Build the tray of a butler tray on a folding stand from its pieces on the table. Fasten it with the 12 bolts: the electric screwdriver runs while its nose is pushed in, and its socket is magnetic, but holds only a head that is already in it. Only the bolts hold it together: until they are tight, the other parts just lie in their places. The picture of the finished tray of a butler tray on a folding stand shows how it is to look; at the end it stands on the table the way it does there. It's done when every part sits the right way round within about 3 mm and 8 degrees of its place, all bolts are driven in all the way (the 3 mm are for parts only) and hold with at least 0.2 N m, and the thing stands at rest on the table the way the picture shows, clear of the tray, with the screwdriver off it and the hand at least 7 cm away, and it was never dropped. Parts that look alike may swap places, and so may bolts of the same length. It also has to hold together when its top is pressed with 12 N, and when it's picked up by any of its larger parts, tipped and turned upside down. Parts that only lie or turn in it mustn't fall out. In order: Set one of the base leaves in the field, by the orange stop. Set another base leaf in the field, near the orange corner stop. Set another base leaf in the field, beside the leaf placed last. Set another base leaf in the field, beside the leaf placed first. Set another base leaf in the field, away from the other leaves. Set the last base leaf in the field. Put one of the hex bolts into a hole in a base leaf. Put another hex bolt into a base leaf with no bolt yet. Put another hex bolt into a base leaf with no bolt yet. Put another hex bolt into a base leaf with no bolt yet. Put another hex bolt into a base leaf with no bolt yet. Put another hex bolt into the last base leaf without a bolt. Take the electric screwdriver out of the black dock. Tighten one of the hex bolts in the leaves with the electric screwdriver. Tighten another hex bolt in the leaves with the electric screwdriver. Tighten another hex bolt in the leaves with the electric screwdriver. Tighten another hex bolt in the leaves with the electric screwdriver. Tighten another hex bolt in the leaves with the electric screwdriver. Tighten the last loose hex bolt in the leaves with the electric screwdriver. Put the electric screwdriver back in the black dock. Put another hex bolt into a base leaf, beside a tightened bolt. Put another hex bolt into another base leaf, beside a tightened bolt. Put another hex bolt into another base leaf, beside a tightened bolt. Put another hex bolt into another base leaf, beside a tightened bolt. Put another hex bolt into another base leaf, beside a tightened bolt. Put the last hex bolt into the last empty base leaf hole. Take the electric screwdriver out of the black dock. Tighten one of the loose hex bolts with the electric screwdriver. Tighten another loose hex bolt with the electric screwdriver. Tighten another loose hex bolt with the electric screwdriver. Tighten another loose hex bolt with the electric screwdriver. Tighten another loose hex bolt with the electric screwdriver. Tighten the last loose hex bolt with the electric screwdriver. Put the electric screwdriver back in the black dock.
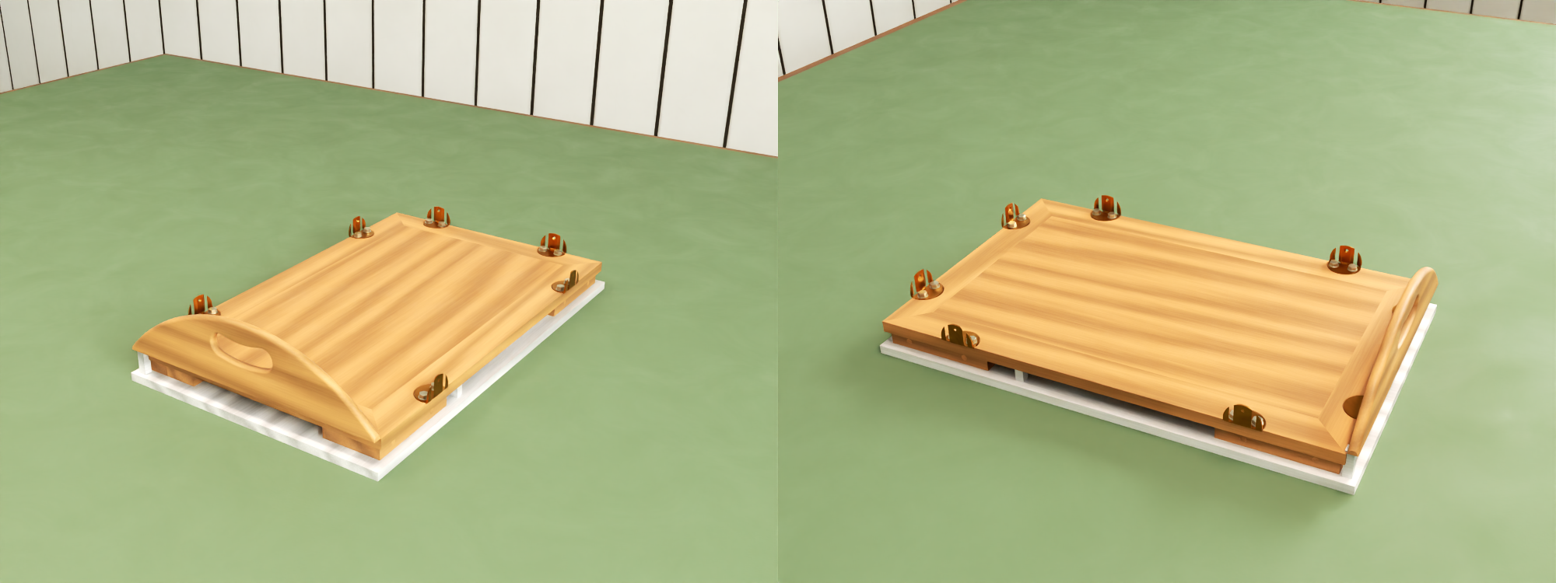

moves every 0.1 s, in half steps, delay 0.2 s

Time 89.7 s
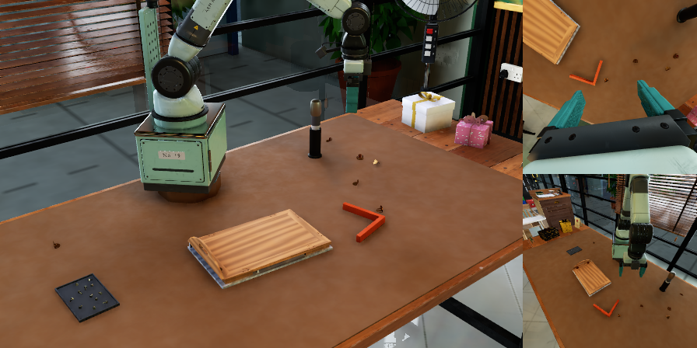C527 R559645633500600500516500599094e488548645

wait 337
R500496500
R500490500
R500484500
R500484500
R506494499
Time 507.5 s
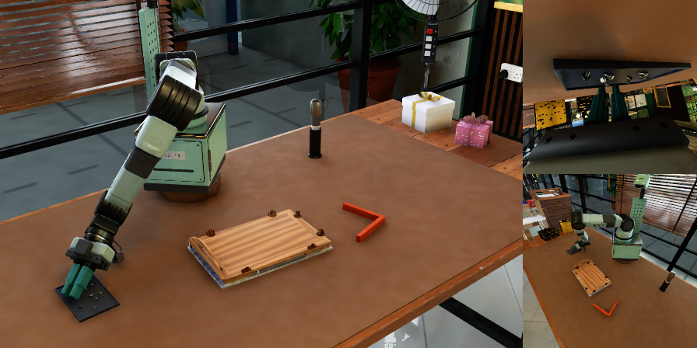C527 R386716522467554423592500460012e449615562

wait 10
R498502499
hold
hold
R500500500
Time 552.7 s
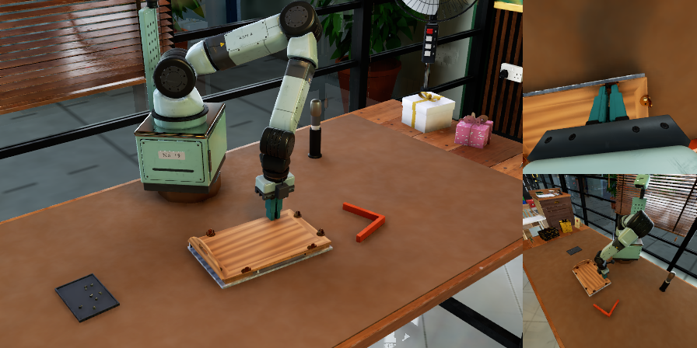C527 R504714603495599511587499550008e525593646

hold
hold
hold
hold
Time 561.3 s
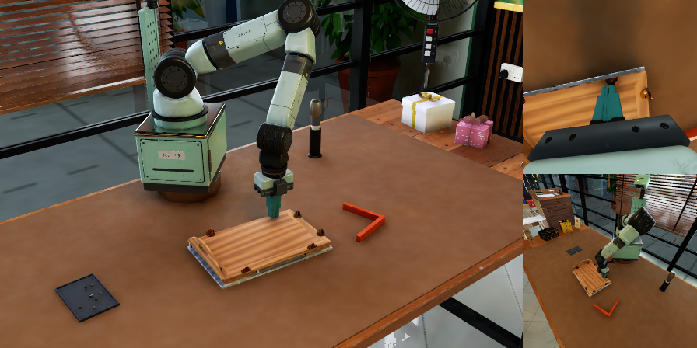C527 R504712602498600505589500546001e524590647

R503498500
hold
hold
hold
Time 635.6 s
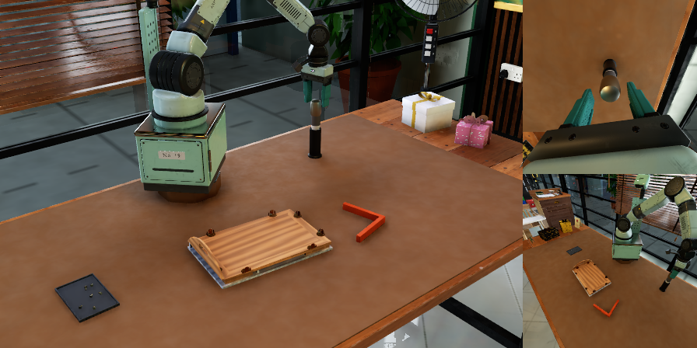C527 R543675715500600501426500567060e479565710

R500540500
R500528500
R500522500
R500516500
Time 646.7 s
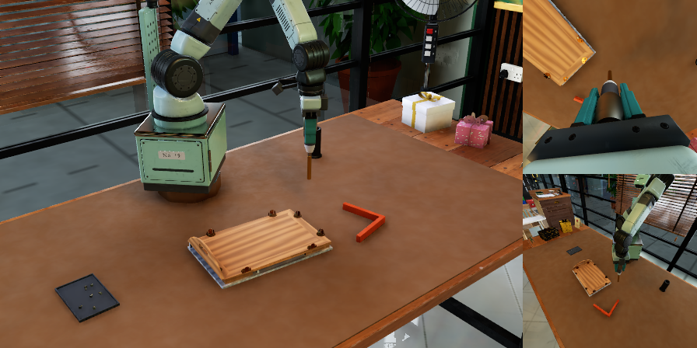C527 R529667623500600501505499600038e493554672

R453512410500540500500e526514443
R447510413500540500500
R440510413499538502500
R437510413499536502500
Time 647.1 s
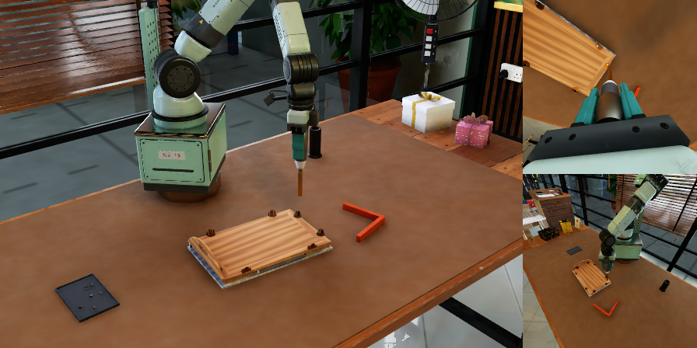C527 R520670602500600501536499593038e501558658

R437512413500534500500
R438512411500532500500e513518420
R439512410500530500500
R445512409500526500500
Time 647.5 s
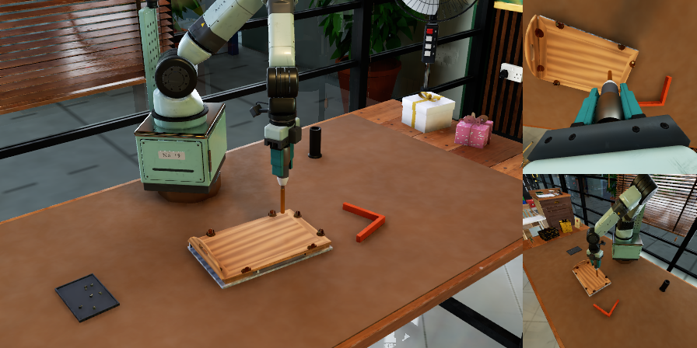C527 R508672586500600501556500583038e504561648

R448512404500522500500
R456510400500518500500
R462508402499514502500
R471510410497510500500
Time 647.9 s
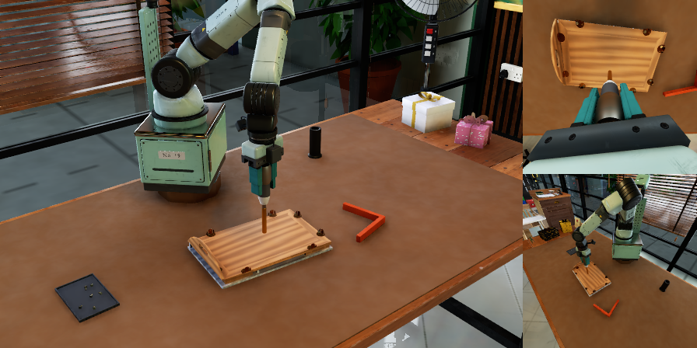C527 R496675567500600501571499570038e506567630

R478512428498506499500
R489518453
R498522479
R502520494
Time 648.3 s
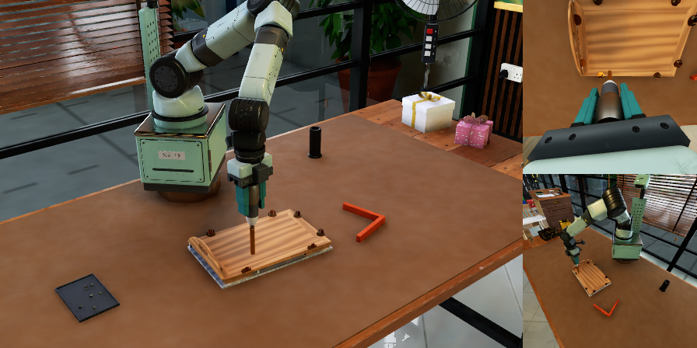C527 R489678547500600501577499564038e506576613

R500512497
R500504497
hold
hold
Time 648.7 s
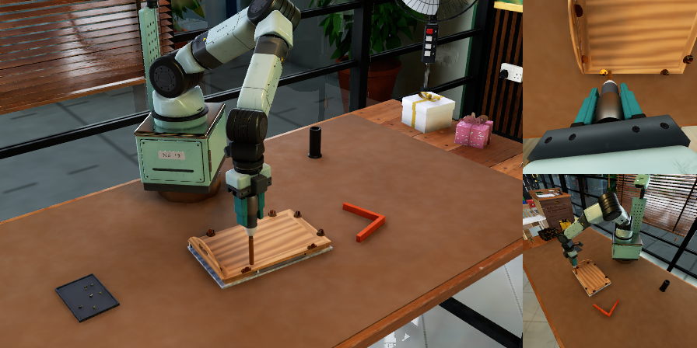C527 R490682545500600501577500564038e506578611

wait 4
R500500500
hold
R500502500
R500502500
R500502500
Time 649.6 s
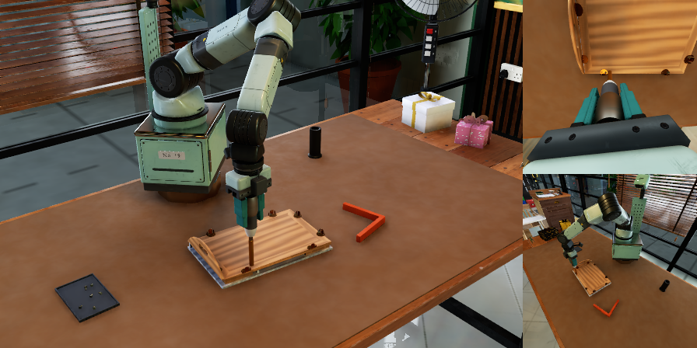C527 R490682545500600501576500564038e506579611

R500502500
R500502500
R500502500
R500502500
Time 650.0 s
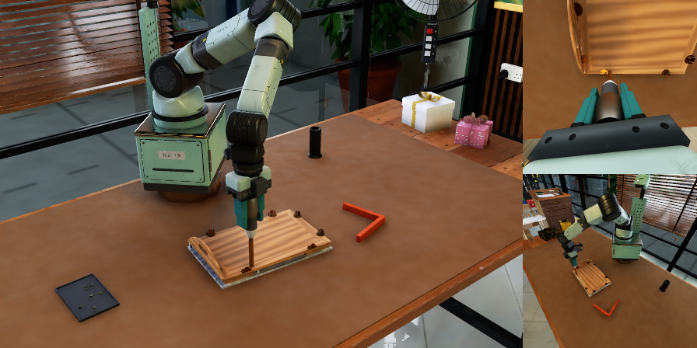C527 R490683545500600501576500564038e507579611

R500502500
R500502500
R500502500
R502502501
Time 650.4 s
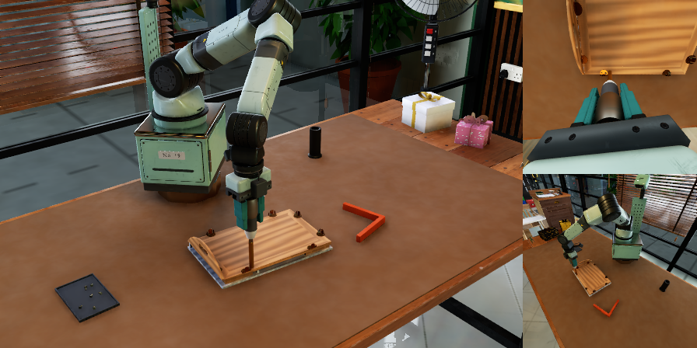C527 R490684545500600501576499564038e507580610

R502502501
hold
hold
hold
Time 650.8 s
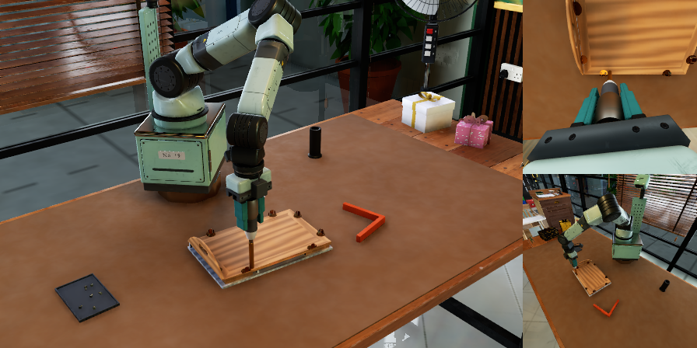C527 R490684545500600500576500564038e507580610

hold
hold
hold
hold
R500500500
hold
hold
R500502500
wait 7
Re526530511
hold
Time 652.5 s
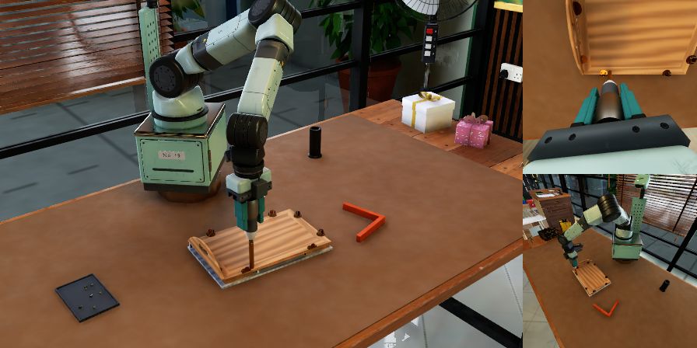C527 R490684545500600501576500564038e507580610

R500500500
R500498500
R500494500
R500490500
R500488500
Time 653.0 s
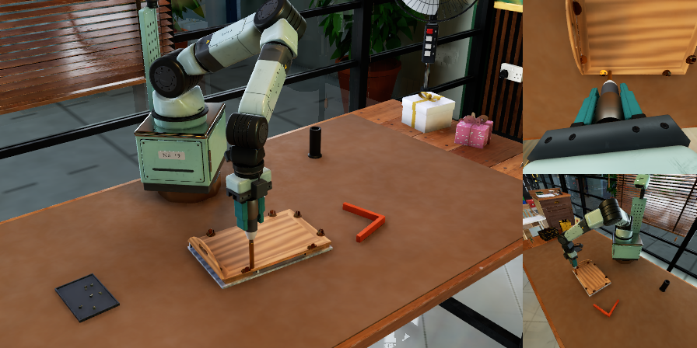C527 R490684545500600501576499564037e510583612

R500488500
R500490500
hold
hold
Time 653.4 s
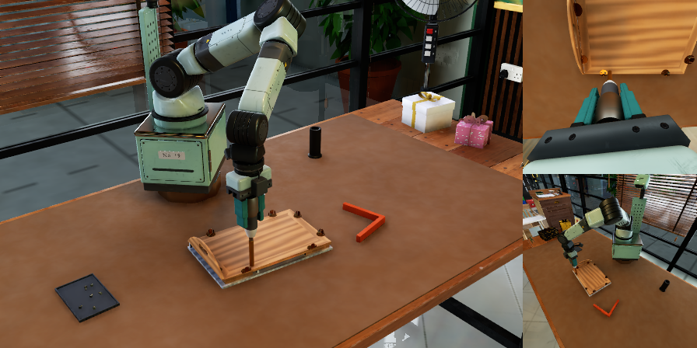C527 R490682545500600501576500564037e510582613

R500498500
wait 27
R500496500
R500492500
R498488499
R495488497
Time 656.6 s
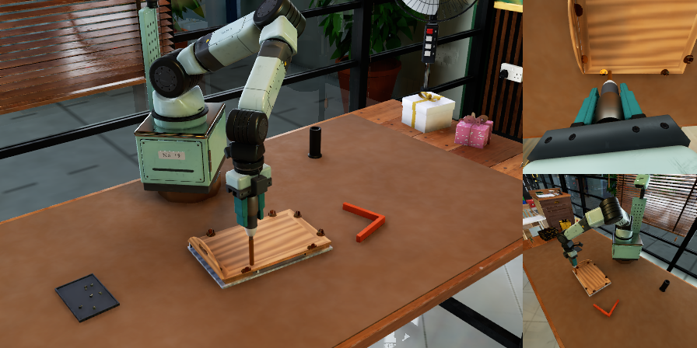C527 R490682545500600501576500564037e510582613

R492492494
R490496493
R490498493
R492498494
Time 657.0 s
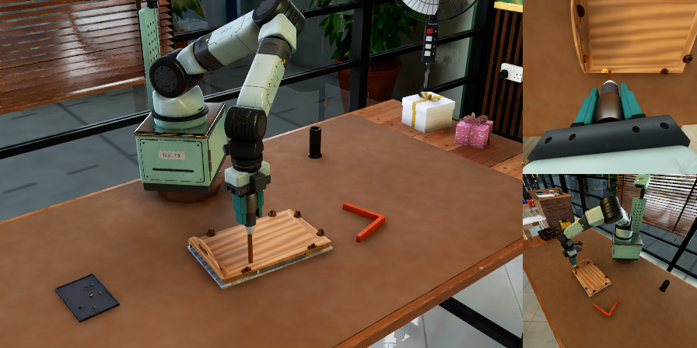C527 R489680545500600501576499564037e509581613

R493498495
R495498497
R498500496
hold
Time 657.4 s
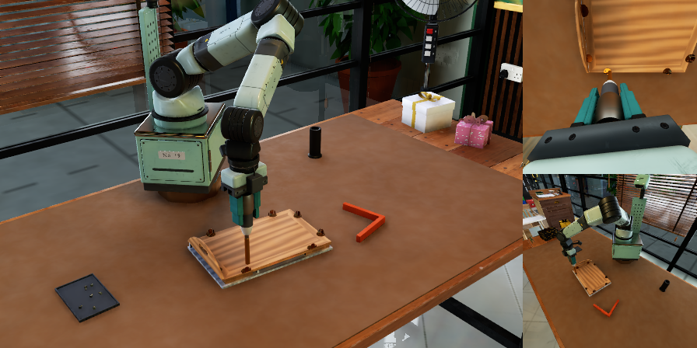C527 R487680543500600501576499564037e508581611

hold
R501498498
hold
hold
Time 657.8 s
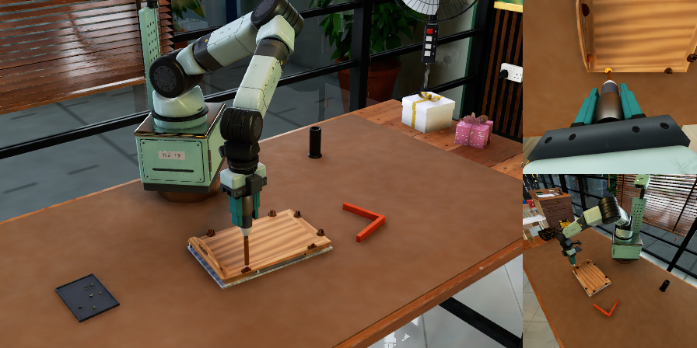C527 R487680543500600501576500564037e508582611

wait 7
R500500500
hold
hold
hold
hold
hold
hold
R502498501
hold
R502498501
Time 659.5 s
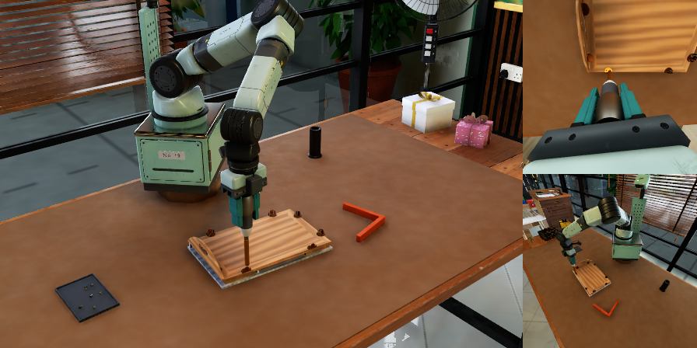C527 R487680543500600501576500564037e508582611

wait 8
R498498499
hold
hold
hold
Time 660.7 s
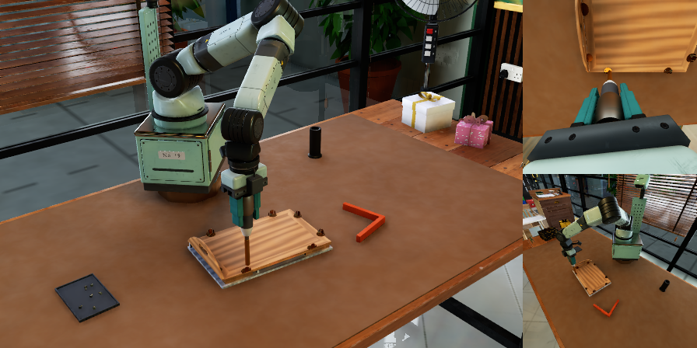C527 R487680543500600501576500564037e508582611

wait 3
R500500500
R500502500
R500502500
R500502500
R500502500
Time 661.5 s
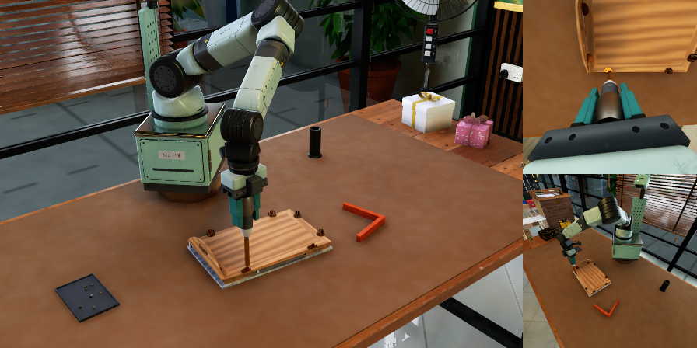C527 R487681543500600501576500564037e508582610

R500502500
R500502500
R500502500
R500502500
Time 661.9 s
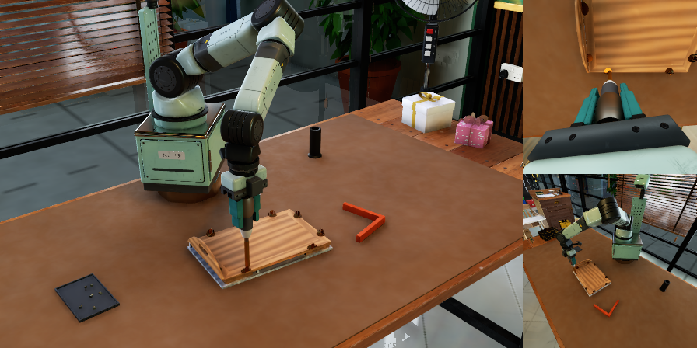C527 R487682543500600501576500564037e509582610

R500502500
R500502500
R500502500
R500502500
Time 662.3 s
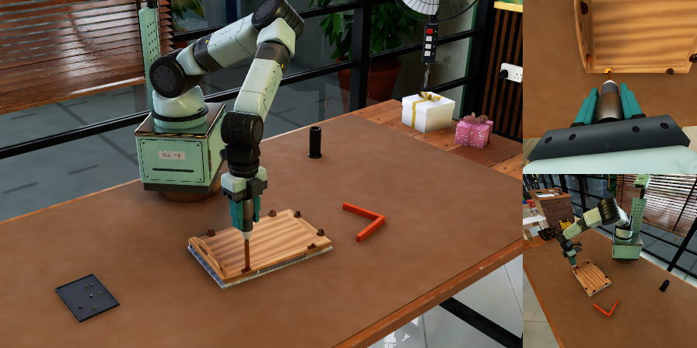C527 R487682543500600501576500564037e509583610

R500502500
R500502500
hold
R498502499
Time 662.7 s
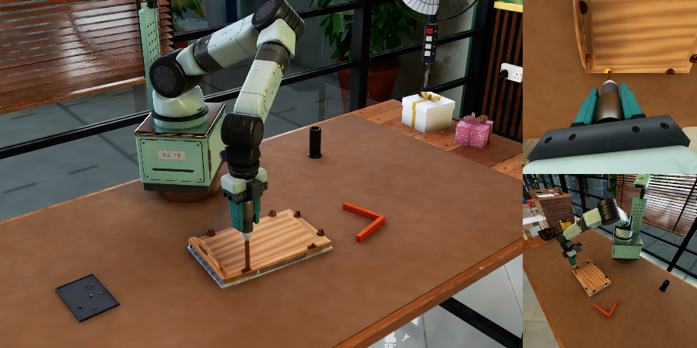C527 R487683543501600501576499564037e509583610

hold
hold
hold
hold
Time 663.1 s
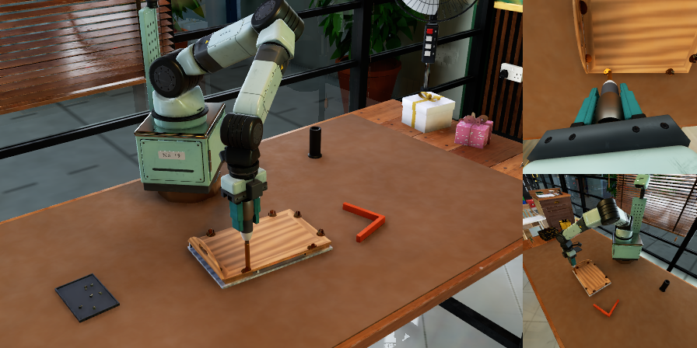C527 R487683543501600501576499564037e508583609

hold
hold
R500500500
hold
hold
R498502499
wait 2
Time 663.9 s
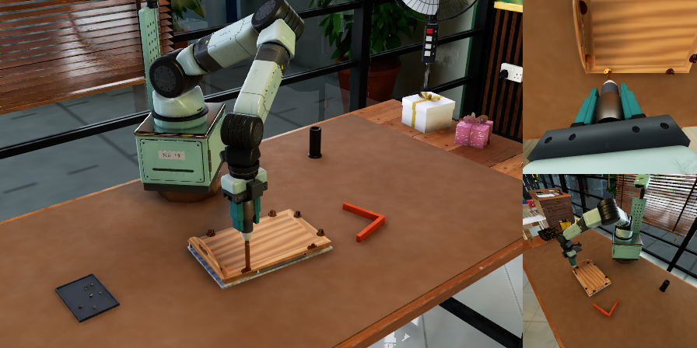C527 R487683543501600501576499564037e509583610

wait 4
Re513514507
hold
hold
hold
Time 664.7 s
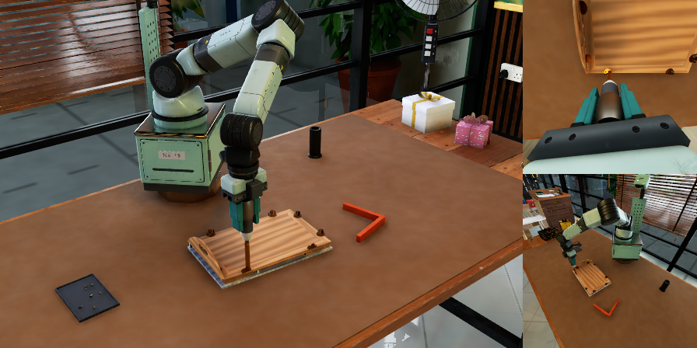C527 R487683543501600501576499564037e509584610

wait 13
R500504500
R500506500
hold
R500506500
hold
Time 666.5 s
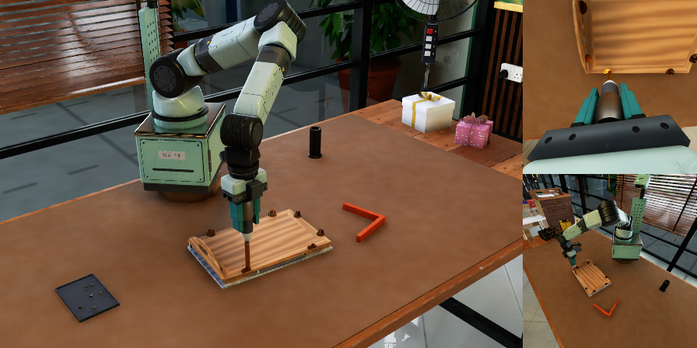C527 R487684543501600501576499564037e510585610

R500506500
R500506500
R500508500
hold
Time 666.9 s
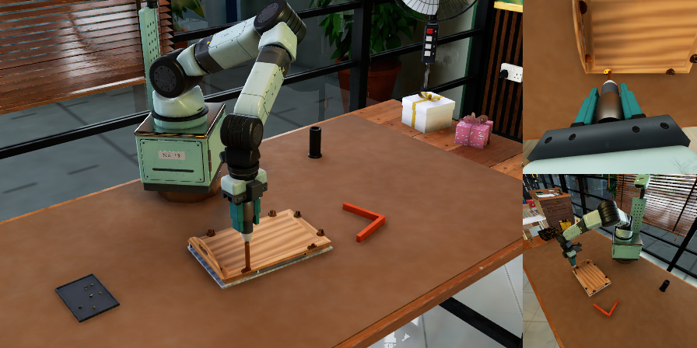C527 R487684543501600501576499564037e510585610

hold
hold
hold
R498508499
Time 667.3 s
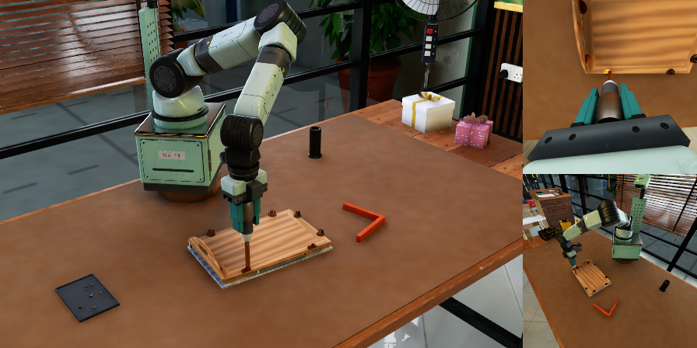C527 R487684543501600501576499564037e510585610

hold
hold
R500506500
hold
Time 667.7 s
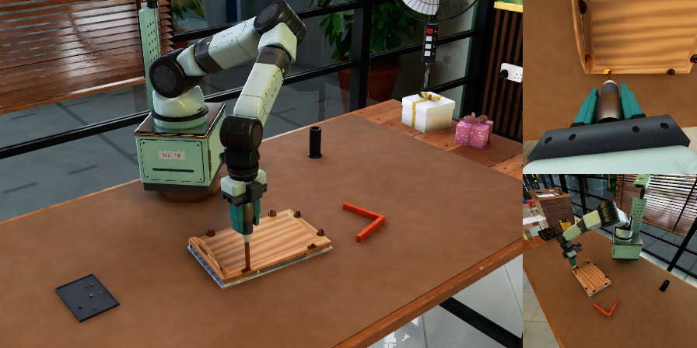C527 R487684543501600501576498564037e510586609

hold
R500508500
hold
hold
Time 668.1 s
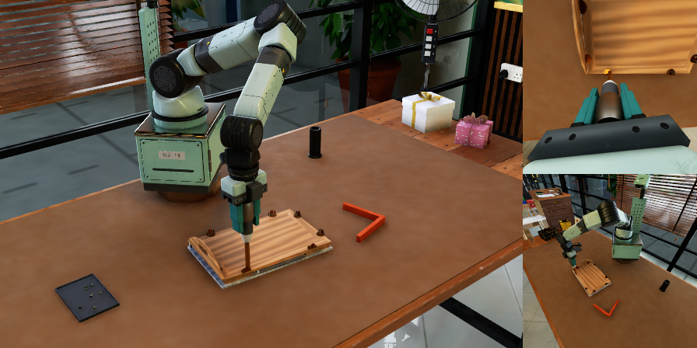C527 R487684543501600501576499564037e510586610

hold
hold
R500508500
hold
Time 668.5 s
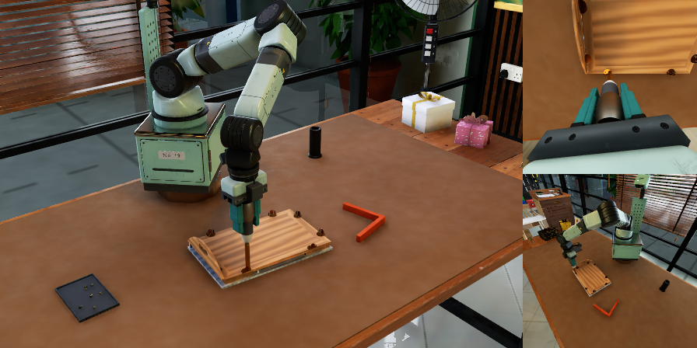C527 R487685543501600501576499564037e510586610

hold
hold
hold
hold
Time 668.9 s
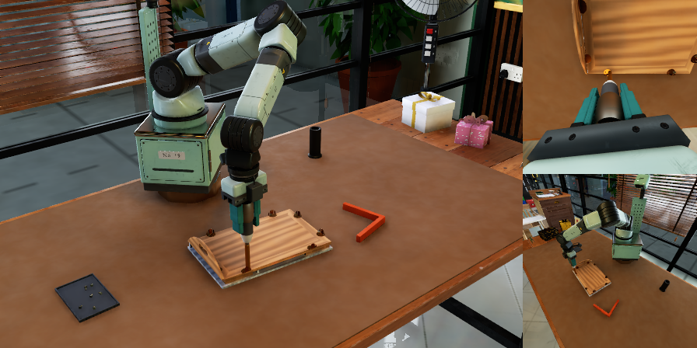C527 R487685543501600501576499564037e510586609

R498508499
hold
hold
hold
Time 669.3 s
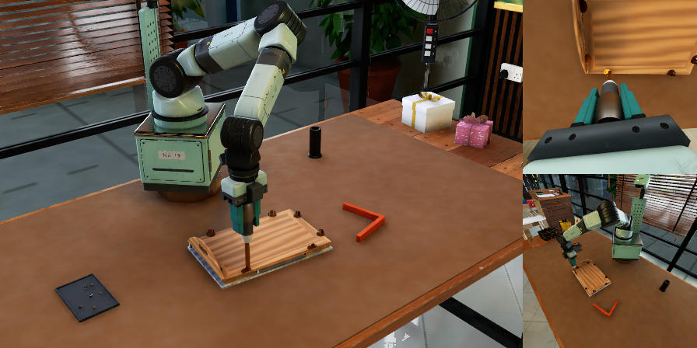C527 R487685543501600501576499565038e510586609

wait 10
R499506502499496502500
R499502502499490502500
R499490502
R499476502499496502500
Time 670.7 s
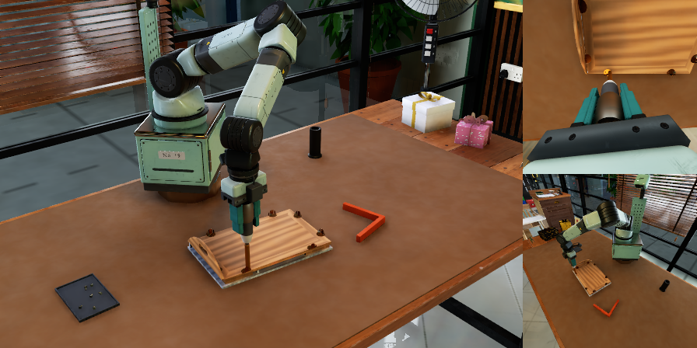C527 R487685543501600501576499565038e510586609

R499476502
R500482500
hold
hold
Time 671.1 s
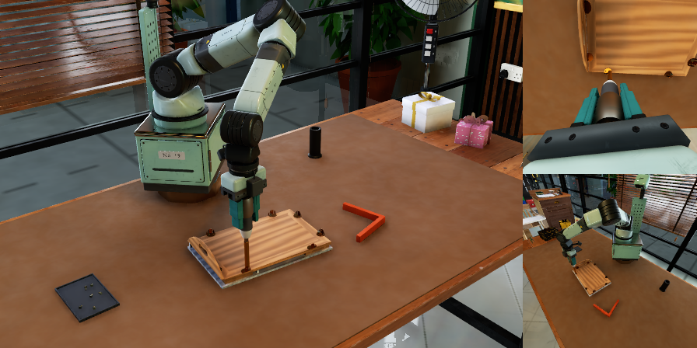C527 R487681543500600500573500568038e509583611

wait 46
R500496500
R499492502
R499486504
R503482507
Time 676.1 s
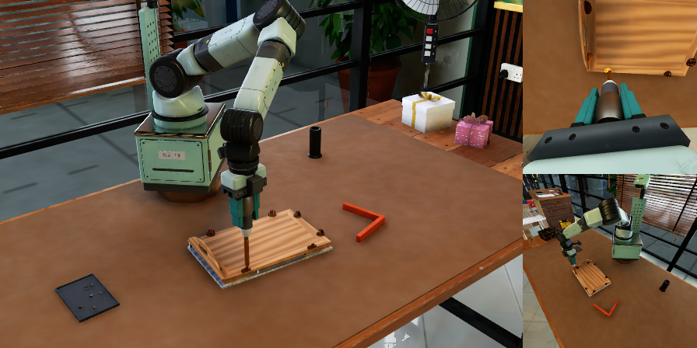C527 R487681543500600501573500568038e509583611

R511482513500496500500
R521484522500490500500
R532486530500482500500
R540488533500476500500
